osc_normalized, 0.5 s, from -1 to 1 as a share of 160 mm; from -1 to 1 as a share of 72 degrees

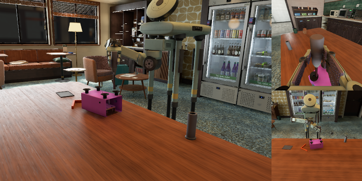R 690 195 291, 50 79 -34, 85 -53 1, 31. Base. Camera 1324 1181 419, -61 -76 -24, -78 62 2

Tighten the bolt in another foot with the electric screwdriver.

[-0.045, 0.037, -0.055, 0.000, 0.001, 0.018, 1.00, 0.000, 0.000, 0.000]
